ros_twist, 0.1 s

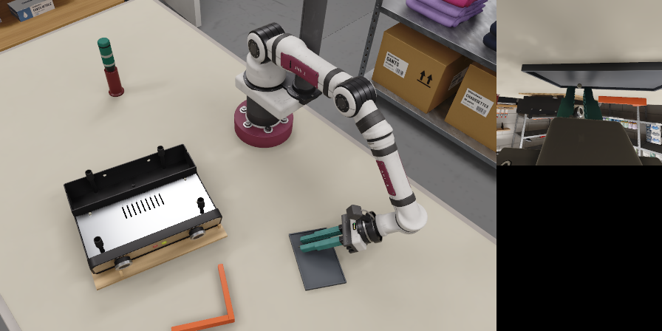R 202 365 21, 58 -61 -54, 72 69 1, 12. Camera 692 695 970, -44 -48 -76, -75 66 1

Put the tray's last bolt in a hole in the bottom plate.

twist: {linear: {x: 0.004, y: -0.003, z: -0.011}, angular: {x: 0.00, y: 0.00, z: 0.00}}
gripper: {position: 0.012}
